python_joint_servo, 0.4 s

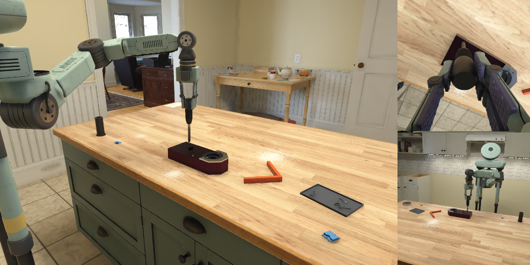R joints -35 113 87 84 68 95 -81, 767 -100 979, 0 0 -100, 50 -87 0, 30. Torso joints 619. Base. Camera 3 -878 1222, 69 65 -32, 68 -73 -1
arm.servo_j([-0.606, 1.967, 1.512, 1.475, 1.180, 1.659, -1.422])
arm.gripper.move(0.030)
torso.move(0.619)
base.move(0.000, 0.000, 0.000)

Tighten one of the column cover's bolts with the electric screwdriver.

arm.servo_j([-0.605, 1.961, 1.519, 1.478, 1.185, 1.653, -1.423])
arm.gripper.move(0.000)
